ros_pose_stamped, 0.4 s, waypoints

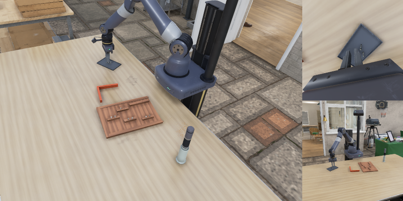R 347 -398 809, 4 4 -100, -18 -98 -4, 13. Base. Camera 844 817 1641, -44 -59 -68, -84 54 8
pose: {position: {x: 0.3466, y: -0.3984, z: 0.8088}, orientation: {x: -0.995, y: 0.092, z: -0.020, w: 0.020}}
gripper: {position: 0.0128}
base: {forward: 0.0000, left: 0.0000, turn_left: 0.000}

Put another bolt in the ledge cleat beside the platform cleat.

pose: {position: {x: 0.3435, y: -0.4107, z: 0.8048}, orientation: {x: -0.999, y: 0.055, z: -0.001, w: 0.001}}
base: {forward: 0.0000, left: -0.0004, turn_left: 0.000}
